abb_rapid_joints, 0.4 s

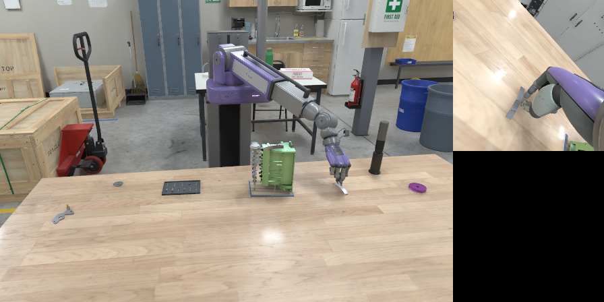R joints -31 74 156 -20 -41 34, 684 346 42, 0 0 -100, 99 15 0, 0, tips 15 39 122, 17 57 121, 6 36 86, -9 31 79, -18 32 70. Torso joints 679. Base. Camera 1706 -183 659, -91 8 -42, 10 100 -1
MoveAbsJ [-30.8,74.0,156.2,-20.3,-40.9,33.9], vmax, fine, tool0;
g_MoveTo 0.0;
Set_thumb [15.3,38.6,122.1];
Set_index [17.1,57.1,120.7];
Set_middle [6.1,36.1,86.1];
Set_ring [-8.6,31.4,78.5];
Set_little [-17.8,32.2,70.2];
Set_torso [678.7];
Set_base [0.0,0.0,0.0];

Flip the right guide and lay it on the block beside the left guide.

MoveAbsJ [-31.2,72.9,162.0,-21.1,-40.0,35.0], vmax, fine, tool0;
Set_thumb [15.3,39.2,122.1];
Set_index [17.2,57.7,121.3];
Set_middle [6.1,36.1,85.8];
Set_ring [-8.6,31.3,77.5];
Set_little [-17.6,32.4,70.7];
Set_base [-0.2,-0.1,0.0];
